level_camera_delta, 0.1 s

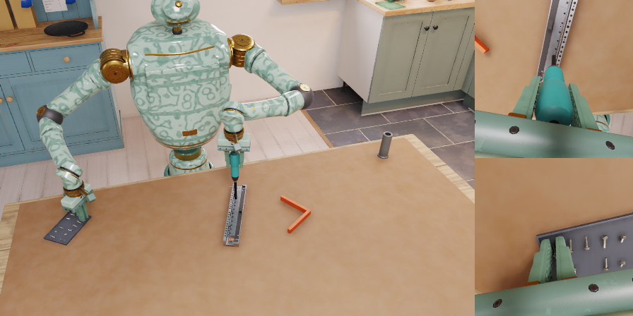R -582 1093 1122, 0 100 0, -35 0 -94, 8. L -22 922 1208, 1 100 1, -100 0 9, 37. Base. Camera 1108, -1 60 80, 100 1 0

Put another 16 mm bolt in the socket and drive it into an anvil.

R501501501500500500501 L500505500499500500490
